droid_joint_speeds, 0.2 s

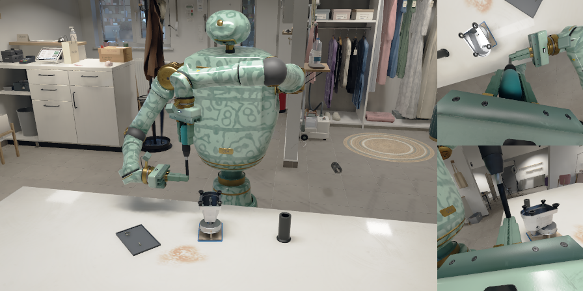R joints 7 36 -22 98 148 -80 107, 360 -114 148, 0 100 0, 100 0 0, 1. L joints 112 -6 -97 92 135 -98 96, 359 -105 295, 0 0 -100, -50 -86 0, 34. Torso joints 341. Base. Camera 1554 244 735, -92 -18 -35, -19 98 0

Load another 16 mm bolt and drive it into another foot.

[0.01, -0.01, -0.01, -0.01, 0.00, 0.00, 0.00, 0.85, 0.00, 0.00, 0.00, 0.00, 0.00, 0.00, 0.00, 0.78, 0.000, 0.000, 0.000, 0.00]
